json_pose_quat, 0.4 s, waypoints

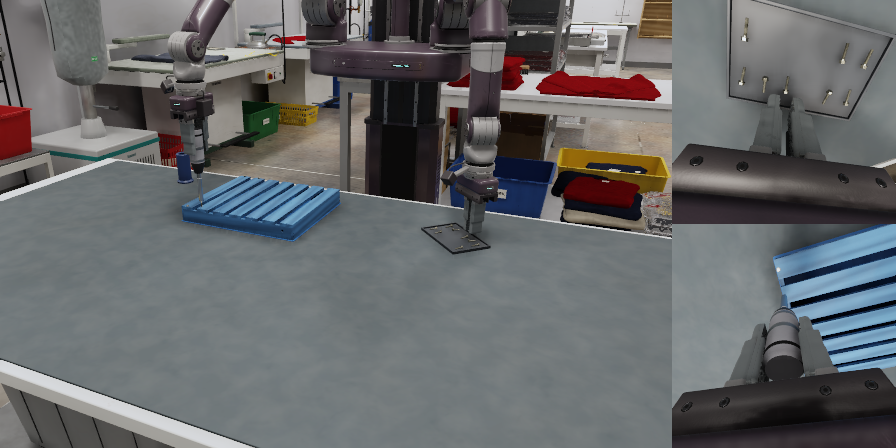R 569 -292 194, 0 -1 -100, -100 9 0, 33. L 399 331 30, 0 0 -100, -71 -70 0, 12. Base. Camera 1628 515 532, -85 -36 -38, -39 92 0
{"right": {"position": [0.569, -0.292, 0.194], "rotation": [0.004, 0.676, -0.737, 0.003], "gripper": 0.033}, "left": {"position": [0.399, 0.331, 0.030], "rotation": [0.001, 0.922, -0.387, -0.001], "gripper": 0.012}, "base": [0.000, 0.000, 0.000]}

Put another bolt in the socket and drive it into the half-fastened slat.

{"right": {"position": [0.569, -0.291, 0.191], "gripper": 0.000}, "left": {"position": [0.398, 0.331, 0.030]}}
